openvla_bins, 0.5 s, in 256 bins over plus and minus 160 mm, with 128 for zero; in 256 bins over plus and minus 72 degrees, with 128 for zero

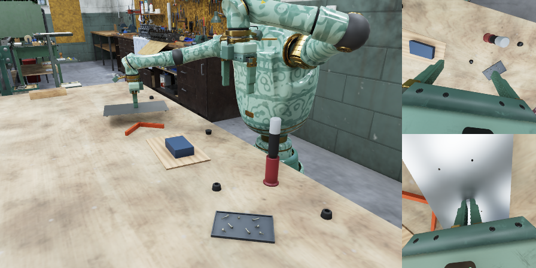R -327 -145 1497, 2 93 37, -26 -36 90, 7. L 105 -141 863, 2 93 37, 48 32 -82, 110. Base. Camera 1251, -2 -93 -37

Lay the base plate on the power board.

166 144 65 127 93 114 1 128 128 128 128 128 128 255 128 128 128
